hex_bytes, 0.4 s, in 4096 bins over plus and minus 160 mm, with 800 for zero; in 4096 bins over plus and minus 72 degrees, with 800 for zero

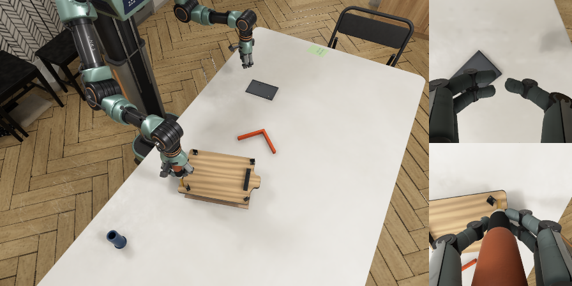R -173 880 470, -2 100 1, -96 -3 29, 19, tips 0 -22 145, 12 15 146, -12 13 146. L 100 953 1103, 0 100 1, -31 -1 95, 11, tips 0 14 130, 12 -14 131, -12 -14 131. Base. Camera 1088, -4 83 56, 100 5 0

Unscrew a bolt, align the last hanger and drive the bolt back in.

8007F882280A8027FFF83800800800800800800800800800800800800800800800EA3800800800800800800800800800800800800
